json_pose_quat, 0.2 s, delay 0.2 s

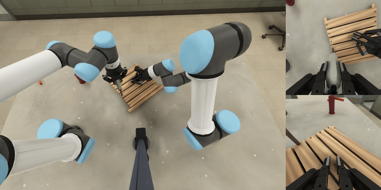R 425 31 52, 11 77 -63, 99 -13 1, 15. L 320 117 208, 0 -1 -100, 37 -93 1, 27. Camera -97 -3 844, 45 -2 -89, -5 -100 0
{"right": {"position": [0.425, 0.031, 0.052], "rotation": [0.280, -0.679, -0.597, -0.324], "gripper": 0.015}, "left": {"position": [0.320, 0.117, 0.208], "rotation": [0.003, 0.982, 0.191, 0.000], "gripper": 0.027}}

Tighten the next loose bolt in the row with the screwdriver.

{"right": {"position": [0.425, 0.031, 0.048], "rotation": [0.277, -0.680, -0.597, -0.322]}, "left": {"position": [0.306, 0.107, 0.224], "rotation": [0.004, 0.981, 0.195, 0.000], "gripper": 0.017}}
